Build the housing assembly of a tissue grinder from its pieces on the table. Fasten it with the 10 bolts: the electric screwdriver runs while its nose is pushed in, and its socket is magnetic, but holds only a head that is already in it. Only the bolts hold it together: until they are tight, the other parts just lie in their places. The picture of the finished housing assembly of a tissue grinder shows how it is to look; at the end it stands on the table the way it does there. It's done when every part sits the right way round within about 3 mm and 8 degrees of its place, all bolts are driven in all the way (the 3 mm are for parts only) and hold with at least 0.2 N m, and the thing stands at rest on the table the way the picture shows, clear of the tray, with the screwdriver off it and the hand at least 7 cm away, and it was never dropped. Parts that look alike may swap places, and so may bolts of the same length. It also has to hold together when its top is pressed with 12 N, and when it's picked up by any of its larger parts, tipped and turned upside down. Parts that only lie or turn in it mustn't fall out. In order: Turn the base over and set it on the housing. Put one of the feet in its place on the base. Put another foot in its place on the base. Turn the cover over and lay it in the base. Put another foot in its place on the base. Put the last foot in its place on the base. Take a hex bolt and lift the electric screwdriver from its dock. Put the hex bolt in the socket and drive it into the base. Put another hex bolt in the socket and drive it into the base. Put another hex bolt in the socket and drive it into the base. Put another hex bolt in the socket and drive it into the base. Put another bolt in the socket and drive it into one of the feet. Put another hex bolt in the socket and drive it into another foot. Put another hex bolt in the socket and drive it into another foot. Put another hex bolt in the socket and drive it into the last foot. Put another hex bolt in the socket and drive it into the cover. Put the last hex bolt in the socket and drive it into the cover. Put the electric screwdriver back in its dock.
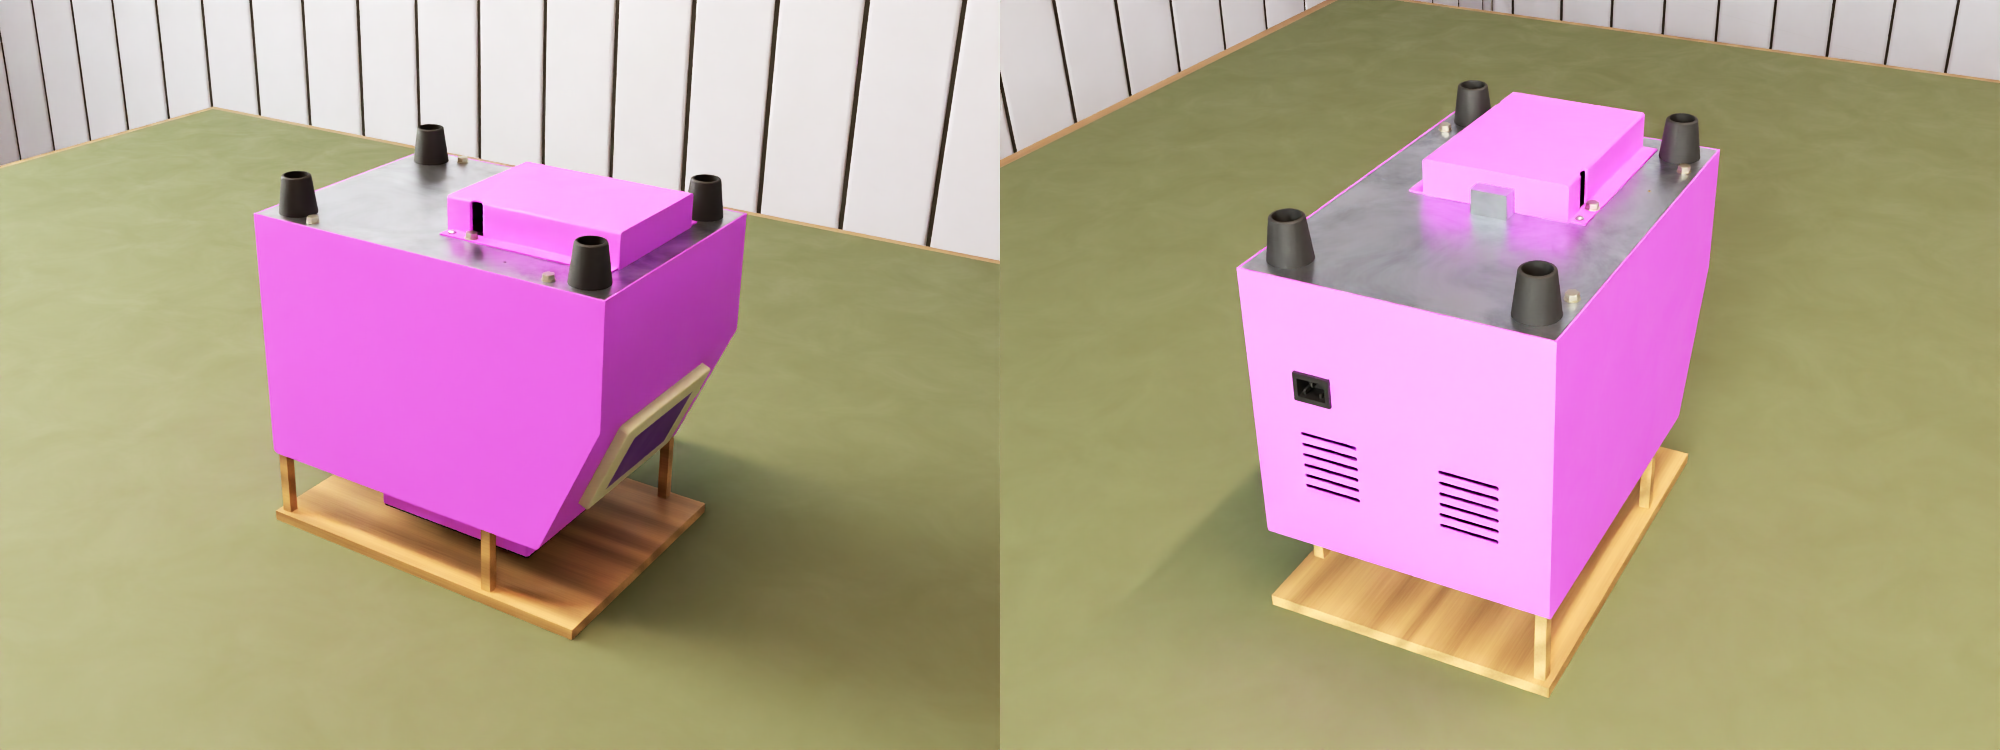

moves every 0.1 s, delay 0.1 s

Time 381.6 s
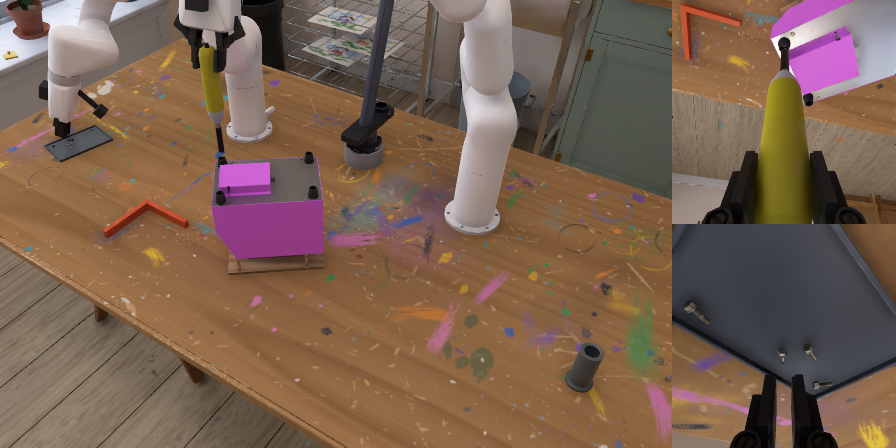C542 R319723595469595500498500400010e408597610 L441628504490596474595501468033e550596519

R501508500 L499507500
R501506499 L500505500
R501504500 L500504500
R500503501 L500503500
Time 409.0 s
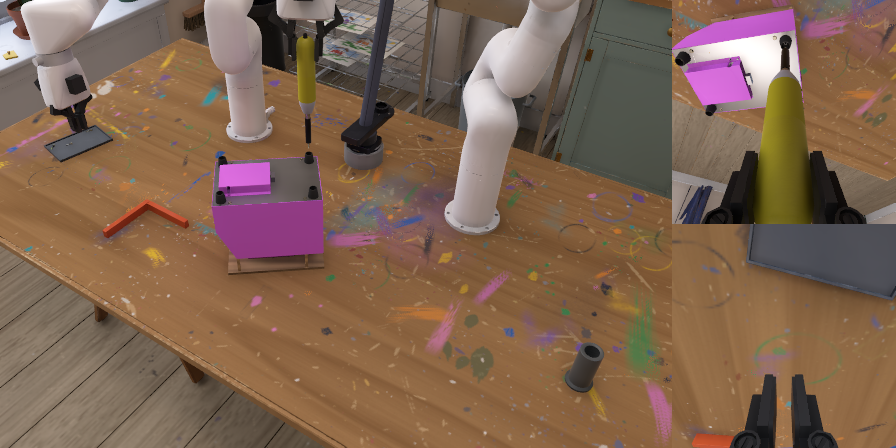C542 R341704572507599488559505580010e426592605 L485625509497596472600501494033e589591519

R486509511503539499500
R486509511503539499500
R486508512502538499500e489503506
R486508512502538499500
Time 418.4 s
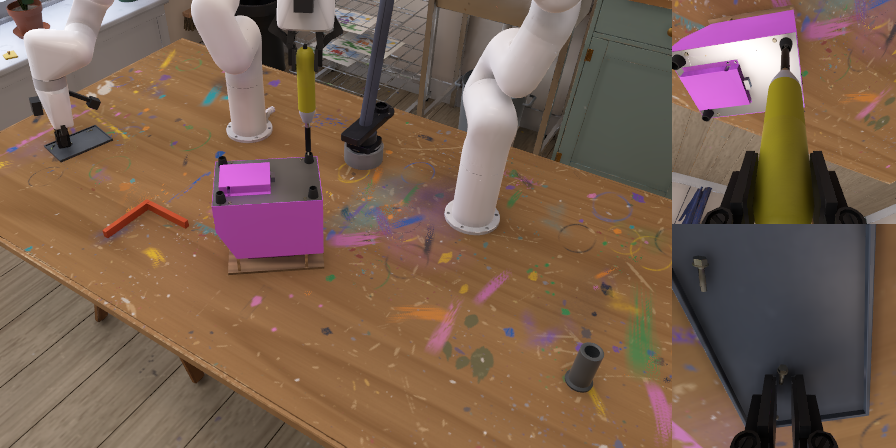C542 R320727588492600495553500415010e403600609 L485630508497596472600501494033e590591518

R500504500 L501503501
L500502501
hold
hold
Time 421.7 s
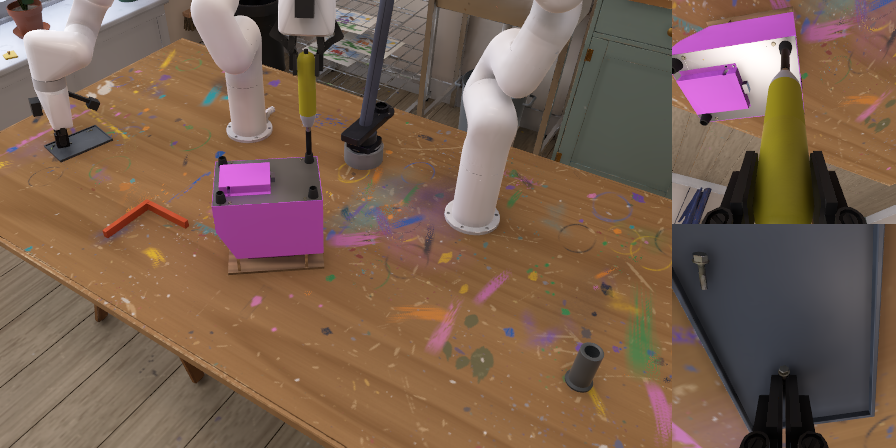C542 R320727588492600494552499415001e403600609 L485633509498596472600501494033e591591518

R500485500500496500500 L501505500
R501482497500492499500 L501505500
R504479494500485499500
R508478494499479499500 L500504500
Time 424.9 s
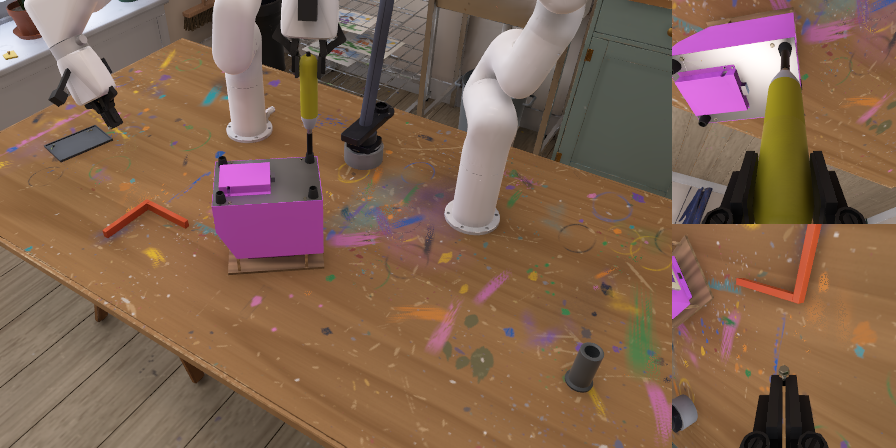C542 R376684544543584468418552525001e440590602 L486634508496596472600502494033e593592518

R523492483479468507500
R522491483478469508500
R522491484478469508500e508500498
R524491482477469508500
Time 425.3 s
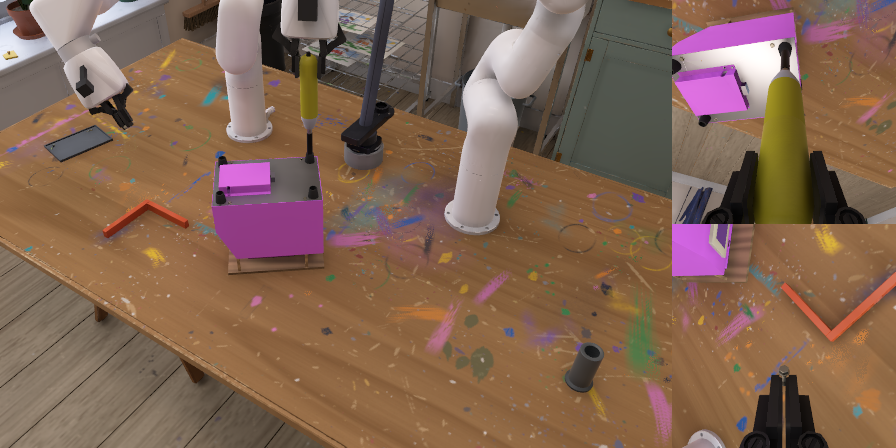C542 R385680537549579464413541471001e443590603 L486634508496596472600502494033e593592518

R524491482478471508500
R523491482479474508500
R522491483482478507500
R520493486486484505500
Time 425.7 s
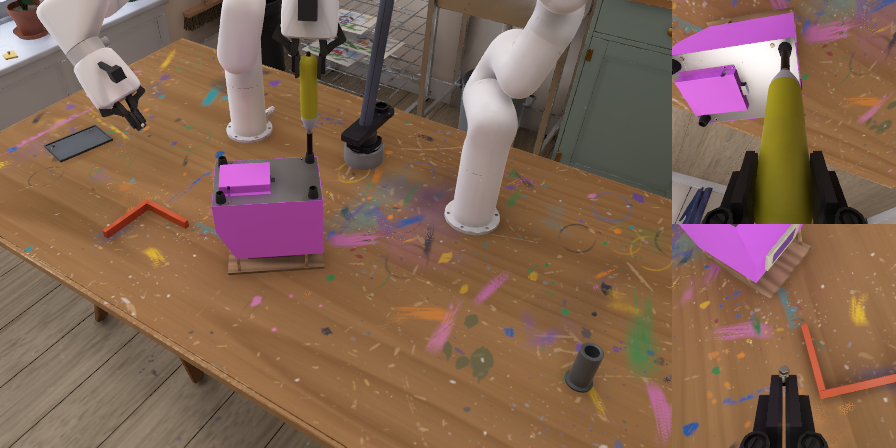C542 R395676530556574462431515429001e446591603 L486634508496596472600502494033e593592518

R515495489490490503500
R510497492495495501500
R505498496498498500500
R503499498
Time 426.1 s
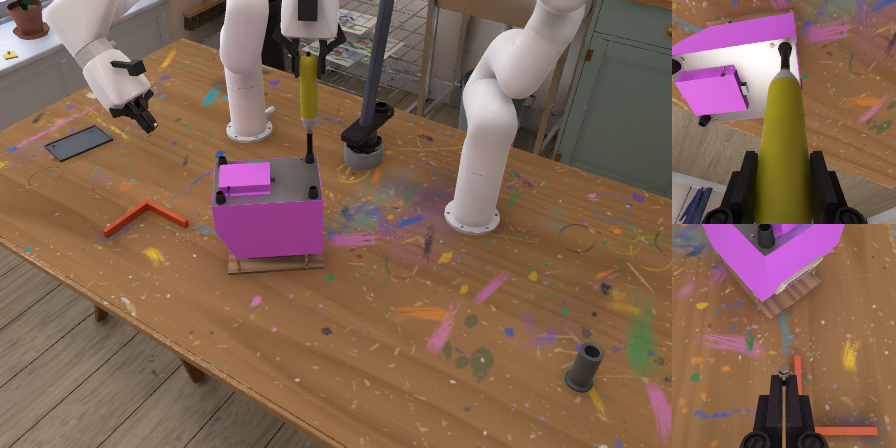C542 R402674525559571461444500417001e449591603 L486634508496596472600502494033e593592518

hold
hold
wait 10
L500500500
L499500500
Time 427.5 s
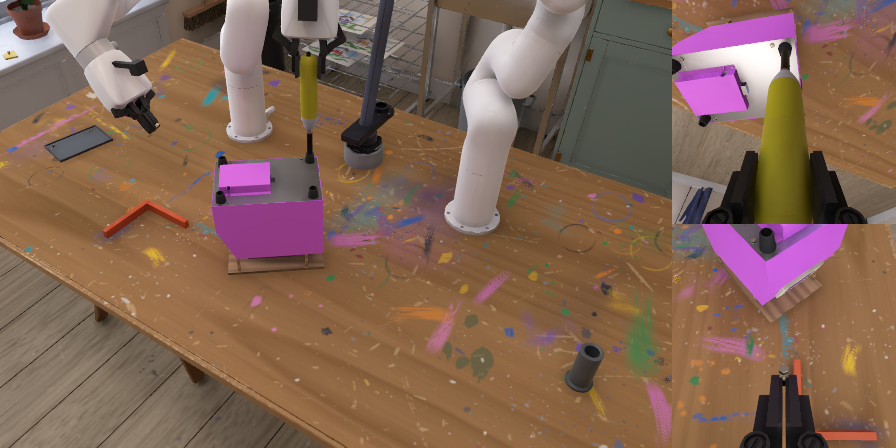C542 R402674525559571461445500417001e449591603 L486634508496596472600502494033e593592518

L498501500
L498502500
L499504500
L499506501
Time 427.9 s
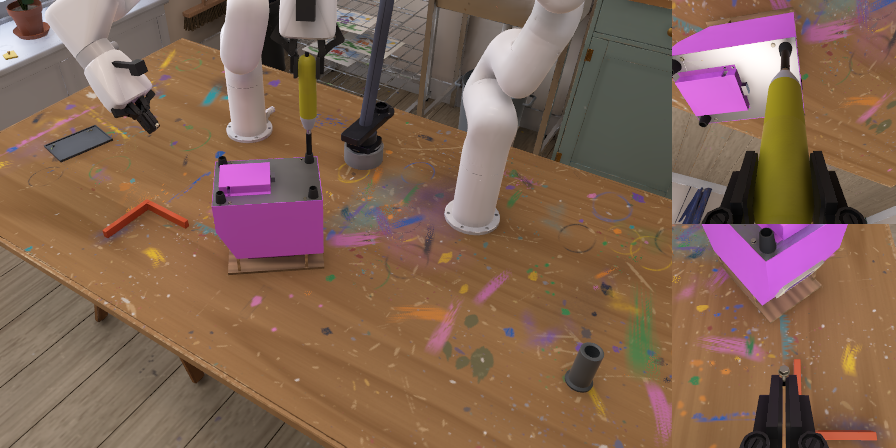C542 R402674525559571461445500417001e449591603 L485634508497596472600501494033e592591518

L500507500
L500507500
hold
L500506500
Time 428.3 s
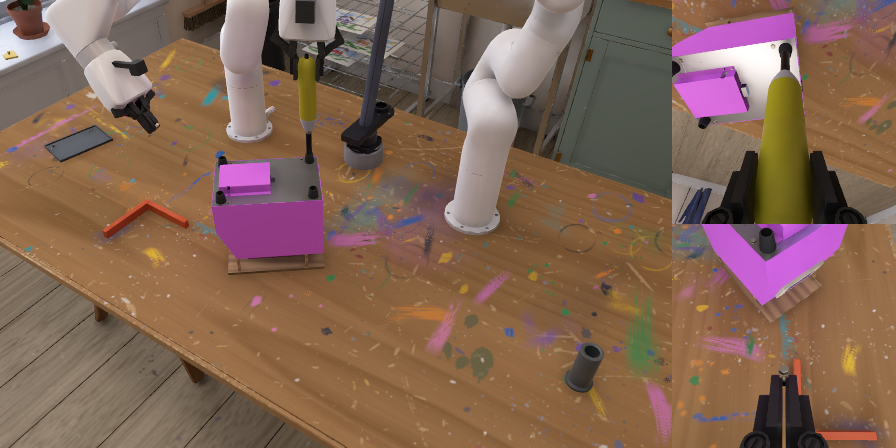C542 R402674525559571461445500417001e449591603 L485635509497596472600501494033e592591518

hold
hold
hold
L501506499
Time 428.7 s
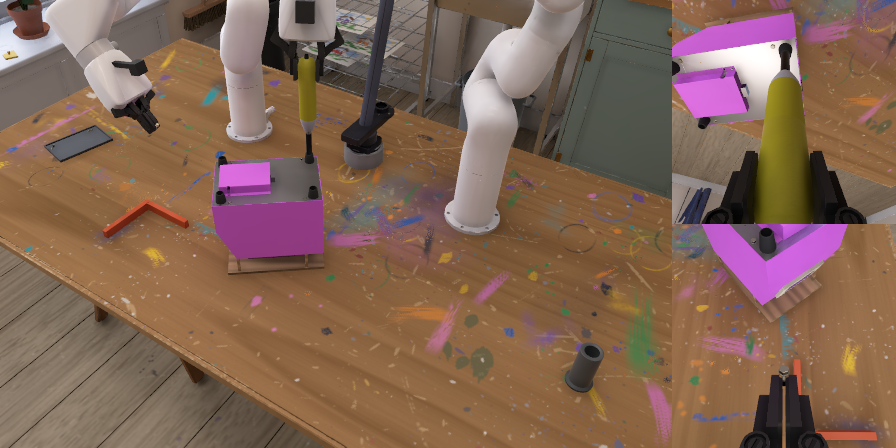C542 R402674525559571461445500417001e449591603 L485635509497596472600501494033e592591519

hold
L500506500
L500506500
hold
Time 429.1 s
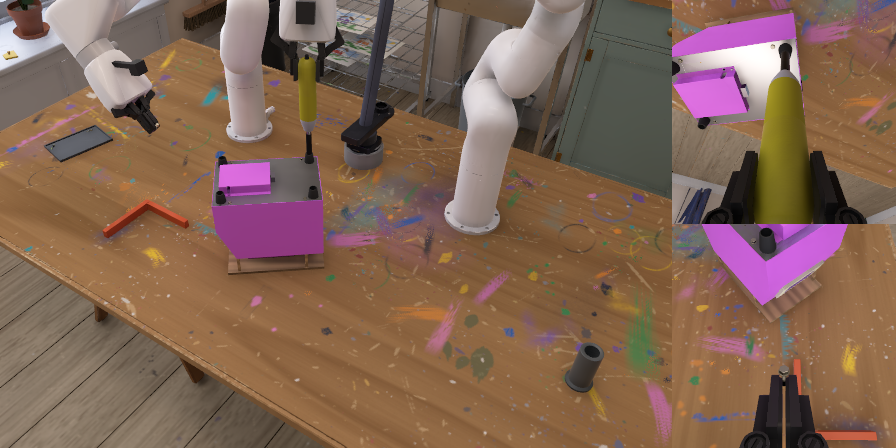C542 R402674525559571461445500417001e449591603 L485635508497596472600501494033e592591518

hold
L500507500
hold
hold
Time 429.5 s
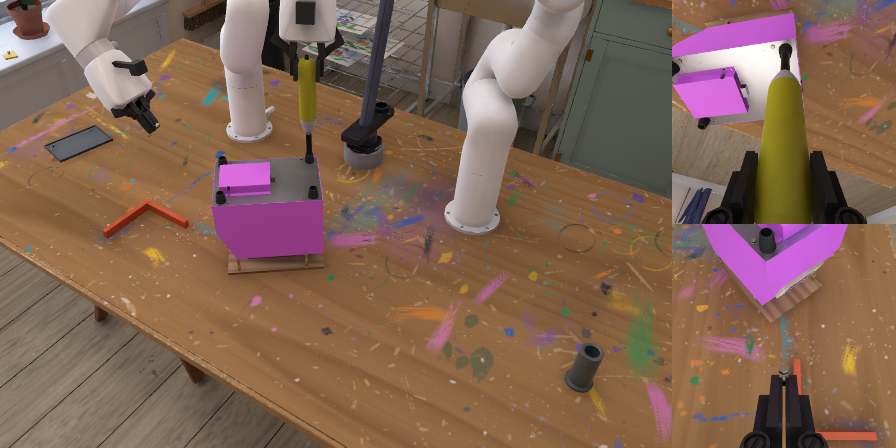C542 R402674525559571461445500417001e449591603 L485635509497596472600501494033e592591519

L501506500
L501507500
hold
hold
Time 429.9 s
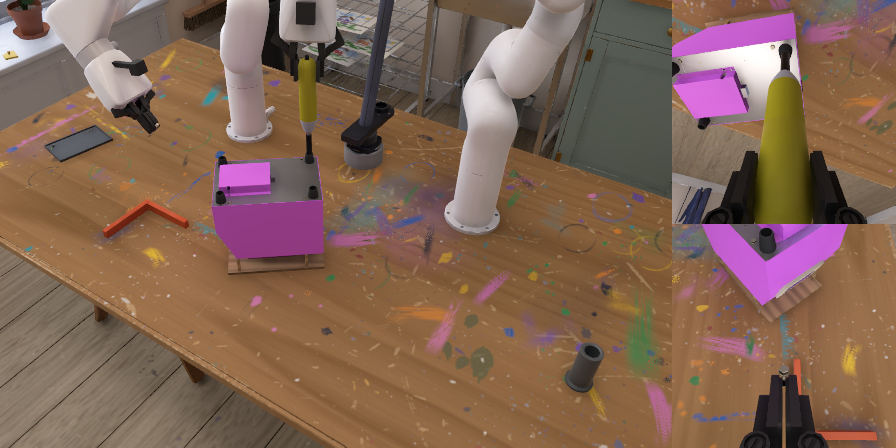C542 R402674525559571461445500417001e449591603 L485636509497596472600501494033e592591519

hold
L500507500
hold
L500508500
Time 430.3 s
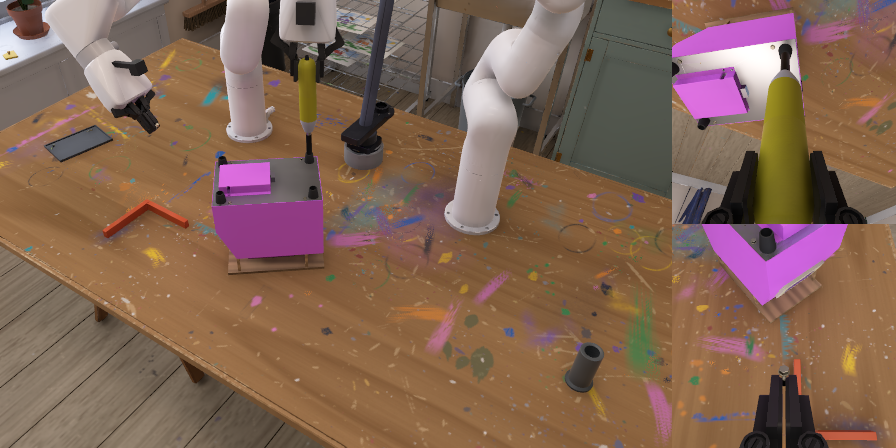C542 R402674525559571461445500417001e449591603 L485636509497596472600501494033e592591519

hold
hold
hold
L500508500
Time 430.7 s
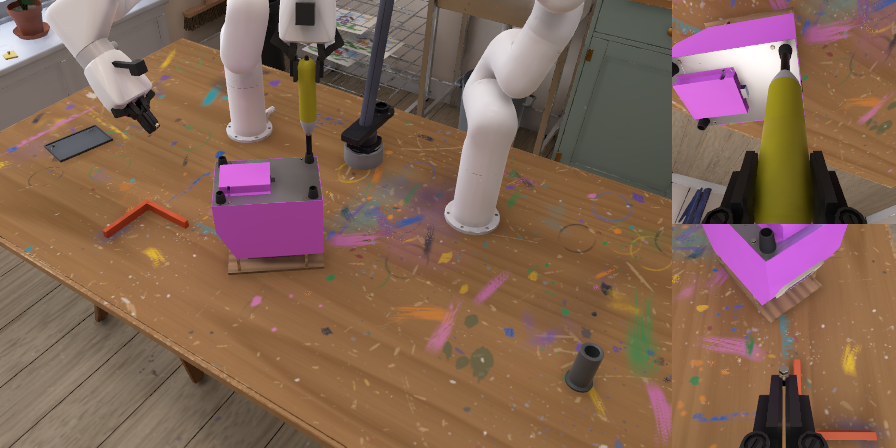C542 R402674525559571461445500417001e449591603 L485636509497596472600501494033e592591519

hold
L501508499
L501508499
hold
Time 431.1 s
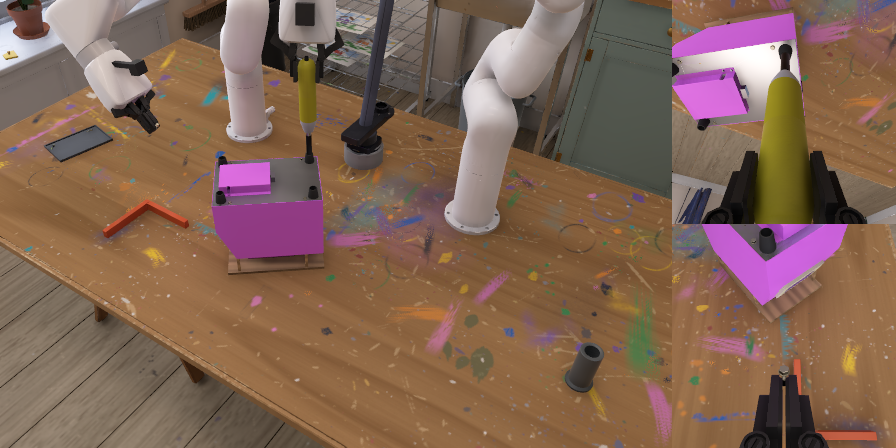C542 R402674525559571461445500417001e449591603 L485636509497596472600501494033e592591519

hold
hold
hold
hold
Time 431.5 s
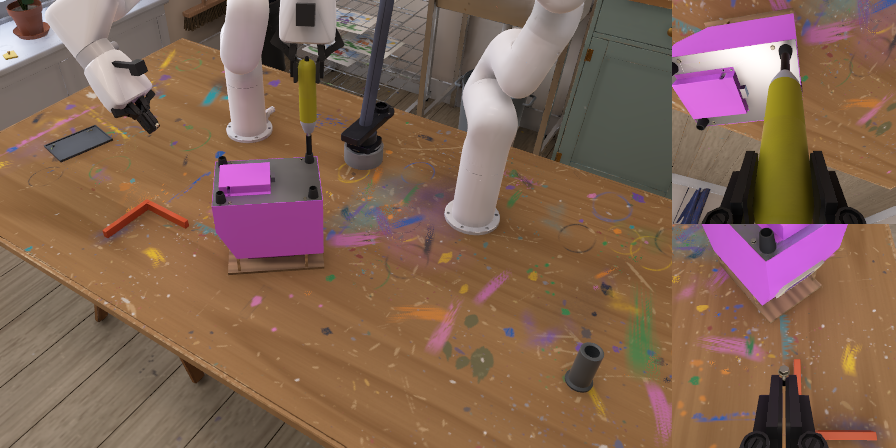C542 R402674525559571461445500417001e449591603 L485636508497596472600501494033e592591519

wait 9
L501506500
L501504500
L501500500
L501495500
L500489499
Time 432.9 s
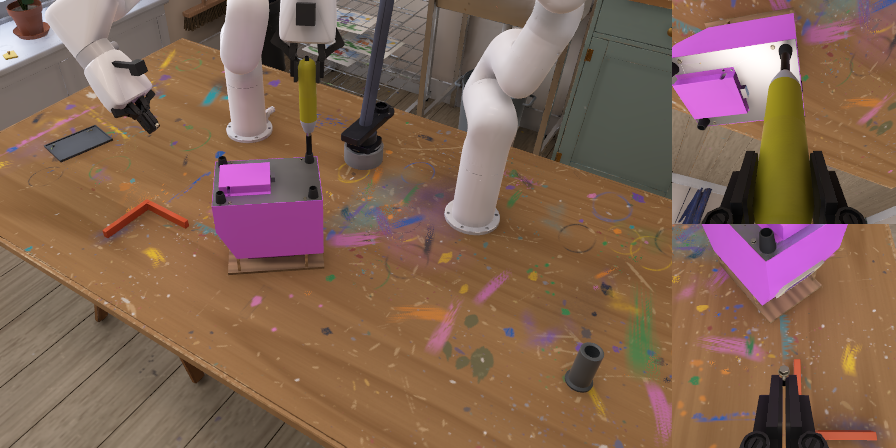C542 R402674525559571461445500417001e449591603 L485636508497596472600501494033e592591519

L500482498
L495472498501502502500
L488471497502504505500
L479477496504506509500
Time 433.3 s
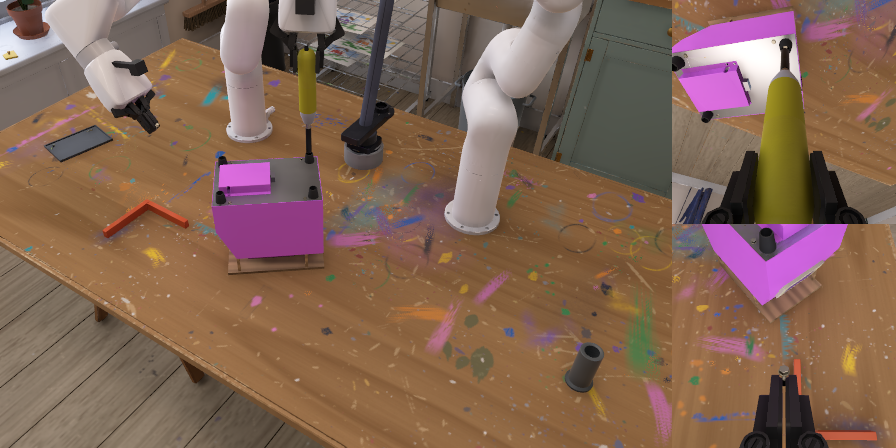C542 R402674525559571461445500417001e449591603 L485629508496596473600502493033e591591519

L472479494506508513500
L462486492508511517500
L453492491508513520500
L449500489508513521500
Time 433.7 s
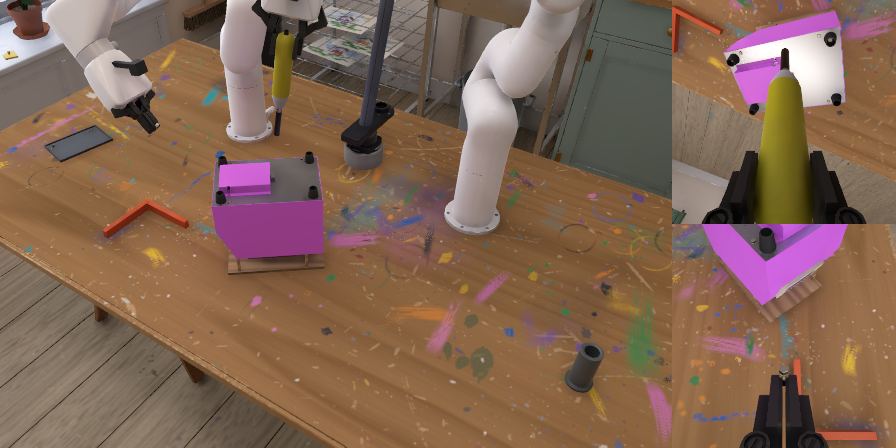C542 R402674525559571461445500417001e449591603 L473622506477596482596520482033e590591518

L449506491508514521500
L450510493507513521500
L451512496506511520500
L459512498505508516500
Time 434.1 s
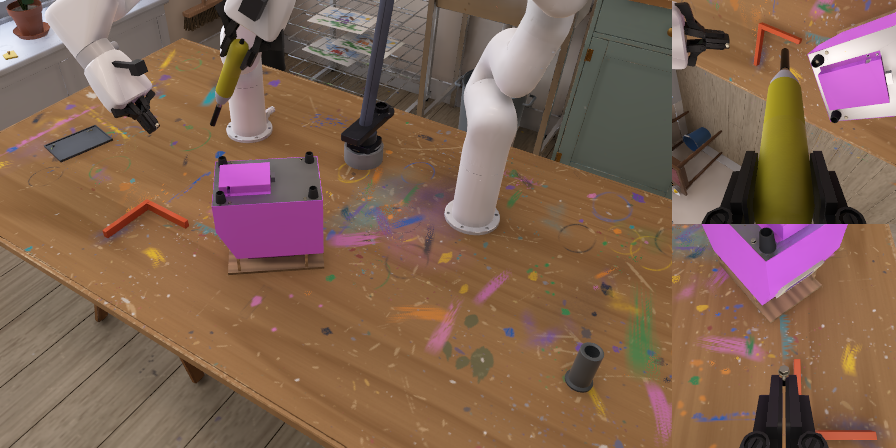C542 R402674525559571461445500417001e449591603 L452624502450586499582548469033e587591515

L469512497503506513500
L478509498502504510500
L486505500501502506500
L492501502
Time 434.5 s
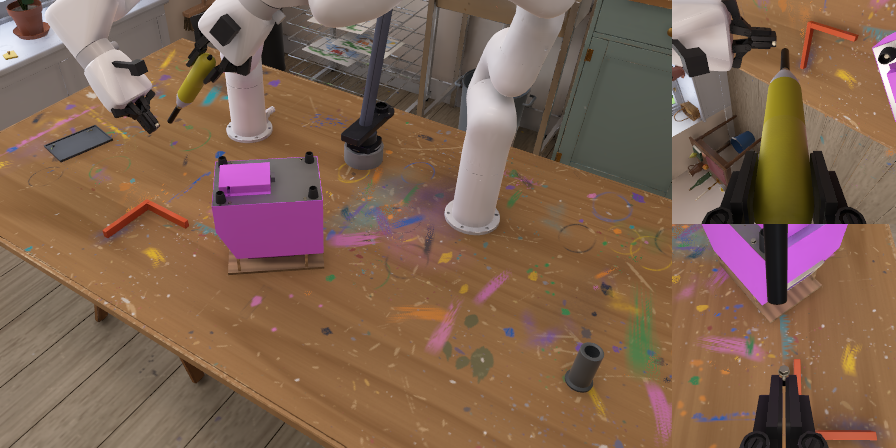C542 R402674525559571461445500417001e449591603 L438629501435576509569563464033e581590514

L497499501
hold
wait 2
L500499500501500501500
hold
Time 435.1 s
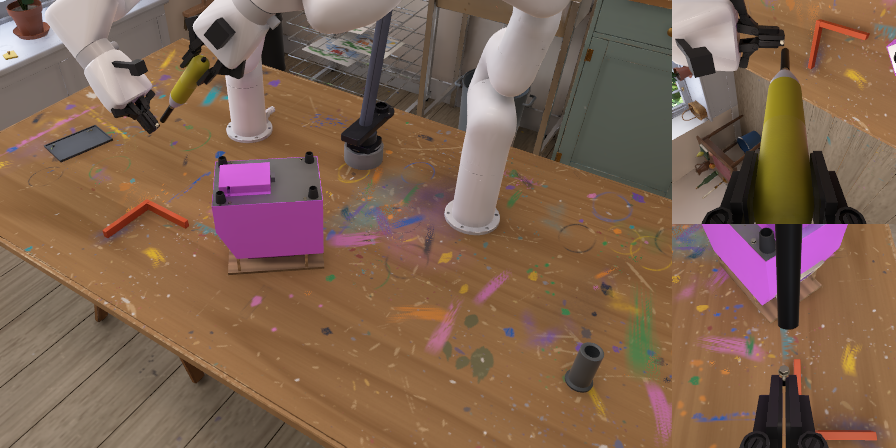C542 R402674525559571461445500417001e449591603 L436630501434575509568564464033e580590514

hold
hold
L500499500
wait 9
R500499499
R501498498
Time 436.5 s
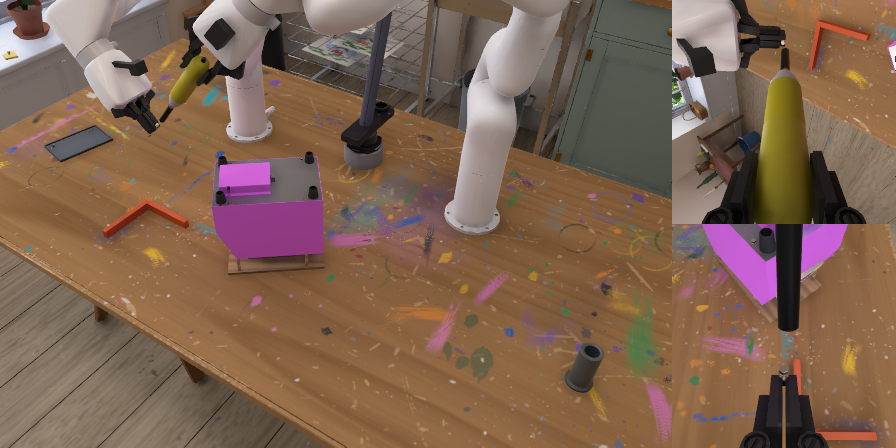C542 R402674525559571461445500417001e449591603 L436630501434574510567565464033e580590514

R503496497
R505494496
R506493496
R506493496
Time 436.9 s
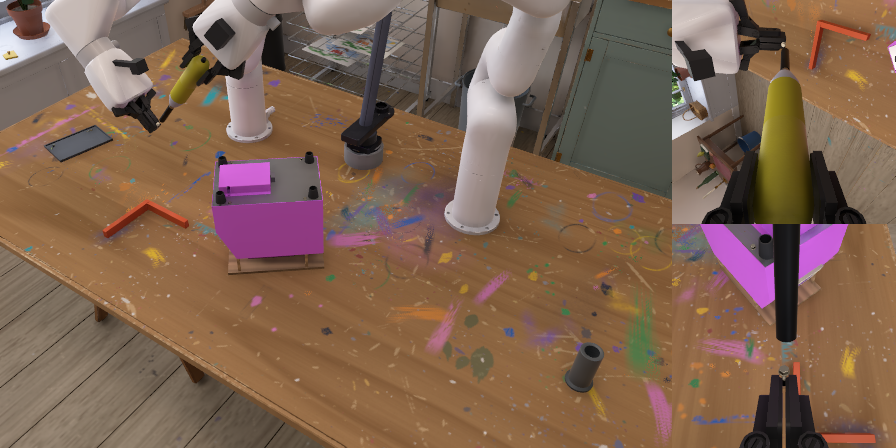C542 R404672523559571461445500417001e450591604 L436630501434574510567565464033e580590514

R504495496
R503495497
R502496498
R502497499
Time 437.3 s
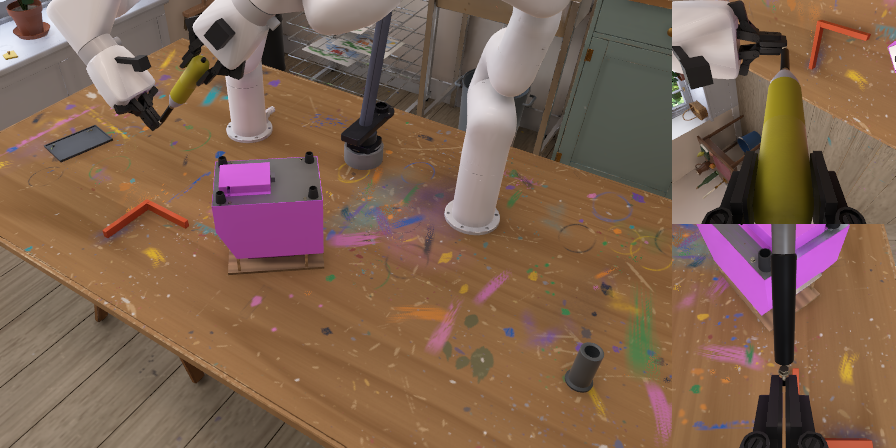C542 R405670522559571461445500417001e451591604 L436630501434574510567565464033e580590514

R502498499
R502498498
R502498498
R502499498
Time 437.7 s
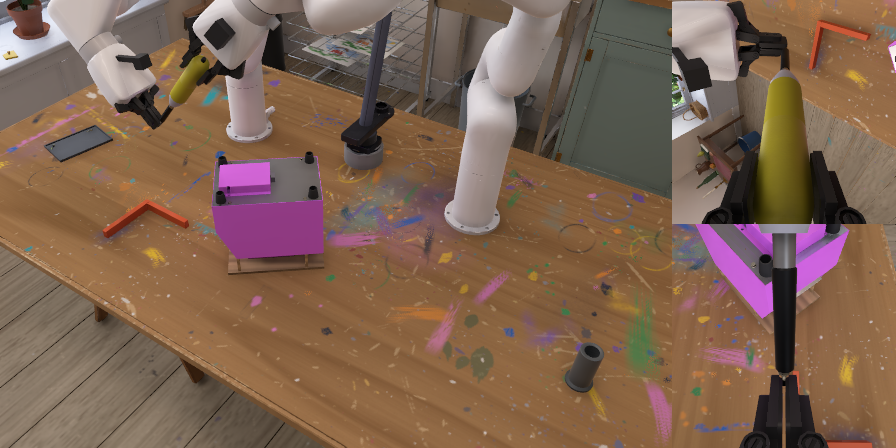C542 R406669521559571461445500417001e452591604 L436630501434574510567565464033e580590514

hold
R502501499 L499500501501500500500
L499500502503497499500
R501500499501500501500 L499500502506493498500
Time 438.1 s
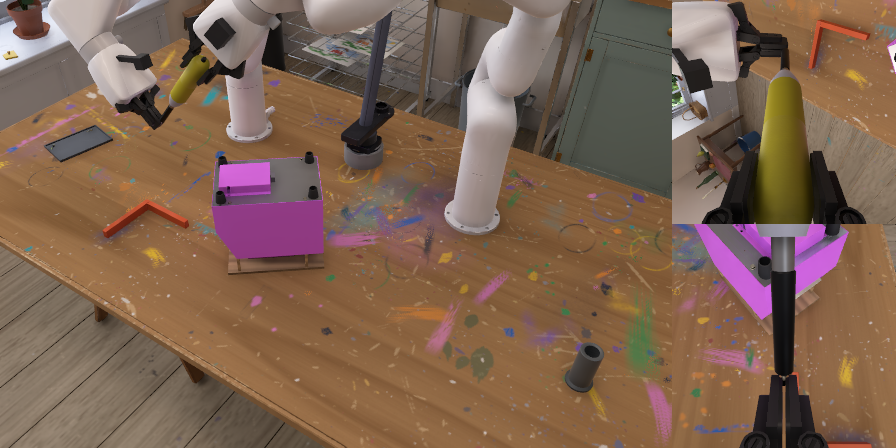C542 R406669521559571461445500417001e452591604 L436630501434575510568564464033e580590514

R500499499501500502500 L500499502508489496500
R501499499501499502500 L500499501510487495500
R500500500501500502500 L499499501511486494500
R500500499501500502500 L499499501511486494500
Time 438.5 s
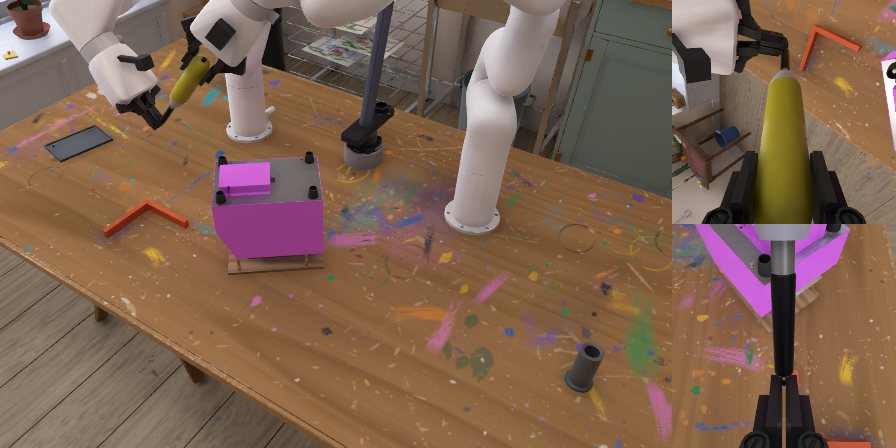C542 R406669521557573462445500417001e453591604 L436630501438578508576562481033e578590515

R500500500501500502500 L500499501512485494500
R500499500501500502500 L500499502511485495500
R500499500501500502500 L500498501512485494500
R501499500502500502500 L500498501511485494500
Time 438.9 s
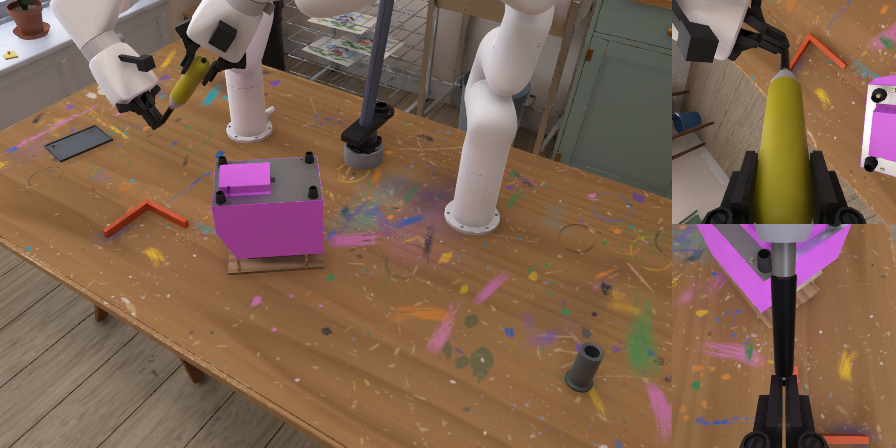C542 R406669521555575463445499417001e455592604 L436630501444583507583556507033e575590515

R500499500502500502500 L500498500511485495500
R500498500502500503500 L500498500511485495500
R500499501502500503500 L500499500512485494500
R500499501502500503500 L500499500511485494500
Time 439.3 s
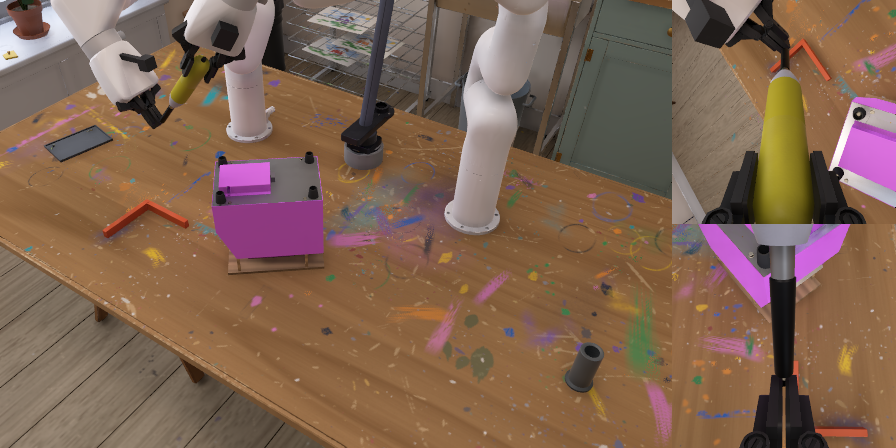C542 R406669521552578465445500417001e456592604 L436630501451587508583545533033e571590516

R500499501502500502500e506502497 L499499501511485494500
R500499500502500503500 L500499500510485494500
L500499499511485494500
R500500500501500501500 L500499499511485494500
